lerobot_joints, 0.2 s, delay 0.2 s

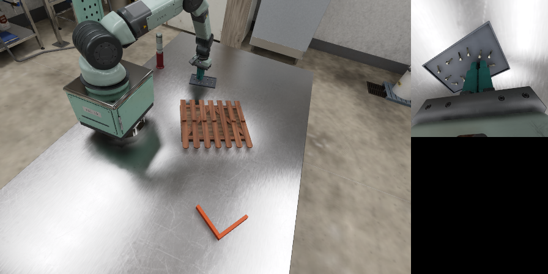R joints -62 67 15 83 -25 34 4, 176 491 16, 0 0 -100, -100 9 0, 6. Camera 527 -560 773, -16 64 -75, 92 37 12
{"j1.pos": -61.6, "j2.pos": 66.9, "j3.pos": 15.1, "j4.pos": 82.9, "j5.pos": -25.4, "j6.pos": 33.6, "j7.pos": 4.4, "grip.pos": 6}

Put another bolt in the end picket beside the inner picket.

{"j1.pos": -60.3, "j2.pos": 64.3, "j3.pos": 16.3, "j4.pos": 83.2, "j5.pos": -25.3, "j6.pos": 37.7, "j7.pos": 2.0, "grip.pos": 0}
